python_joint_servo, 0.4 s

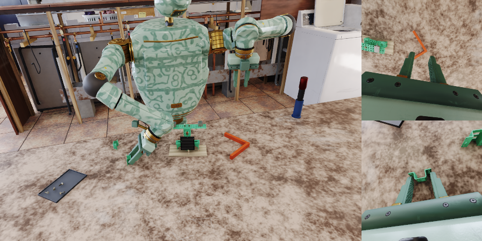R joints 95 21 -124 99 -151 125 131, 436 -250 781, 0 -71 -71, -100 0 1, 37. L joints 125 52 -99 117 155 -119 92, 406 228 1041, -13 3 -99, 24 97 0, 31. Torso joints 267. Base. Camera 1249 -181 1392, -86 16 -49, 21 98 -5
right.servo_j([1.651, 0.366, -2.168, 1.727, -2.641, 2.178, 2.285])
right.gripper.move(0.037)
left.servo_j([2.182, 0.906, -1.736, 2.049, 2.698, -2.084, 1.598])
left.gripper.move(0.031)
torso.move(0.267)
base.move(0.000, 0.000, 0.000)

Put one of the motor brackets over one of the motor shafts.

right.servo_j([1.643, 0.364, -2.169, 1.720, -2.644, 2.172, 2.287])
right.gripper.move(0.019)
